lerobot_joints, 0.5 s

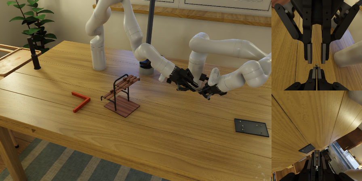R joints 51 50 -6 88 -89 35 -89, 306 352 150, -20 80 -57, -88 11 46, 18. L joints 102 -86 87 107 38 96 54, 301 401 130, -43 -59 -68, -88 10 47, 2. Camera 1344 449 814, -77 -30 -57, -36 93 -1
{"right_j1.pos": 51.1, "right_j2.pos": 50.2, "right_j3.pos": -6.0, "right_j4.pos": 87.7, "right_j5.pos": -88.7, "right_j6.pos": 35.1, "right_j7.pos": -88.8, "right_grip.pos": 21, "left_j1.pos": 102.2, "left_j2.pos": -85.7, "left_j3.pos": 86.9, "left_j4.pos": 106.6, "left_j5.pos": 38.0, "left_j6.pos": 96.4, "left_j7.pos": 53.9, "left_grip.pos": 2}

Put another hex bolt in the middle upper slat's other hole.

{"right_j1.pos": 52.0, "right_j2.pos": 51.6, "right_j3.pos": -6.4, "right_j4.pos": 86.4, "right_j5.pos": -89.3, "right_j6.pos": 34.3, "right_j7.pos": -88.6, "right_grip.pos": 21, "left_j1.pos": 102.2, "left_j2.pos": -85.7, "left_j3.pos": 86.9, "left_j4.pos": 106.6, "left_j5.pos": 38.0, "left_j6.pos": 96.4, "left_j7.pos": 53.9, "left_grip.pos": 0}
